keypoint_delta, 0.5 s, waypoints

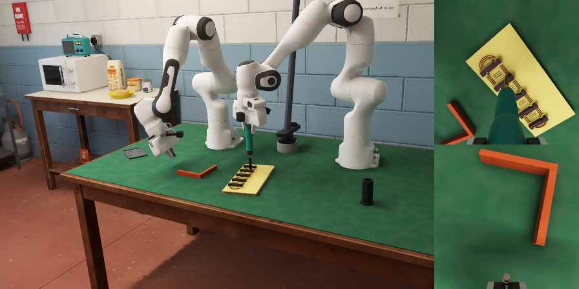R -249 655 1933, 47 87 -15, -33 2 -94, 2. L 101 523 1815, -1 100 1, 52 1 -86, 34. Camera 729, -2 30 95, 100 7 0

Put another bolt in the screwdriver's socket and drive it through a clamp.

R624521461559447475562446483 L500500500483500528517500472
